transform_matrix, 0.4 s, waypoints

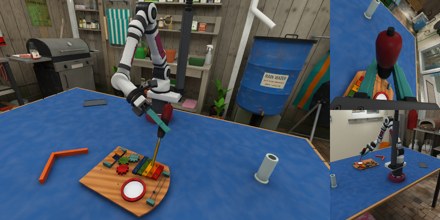R 371 168 189, 18 83 -53, 81 18 56, 29. Camera 786 292 485, -85 -28 -46, -34 94 7
matrix: -0.559 0.810 0.177 0.371 0.525 0.180 0.832 0.168 0.642 0.558 -0.526 0.189; gripper: 0.029

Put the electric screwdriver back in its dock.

matrix: -0.889 0.458 -0.001 0.358 0.297 0.577 0.761 0.206 0.349 0.676 -0.649 0.204; gripper: 0.019
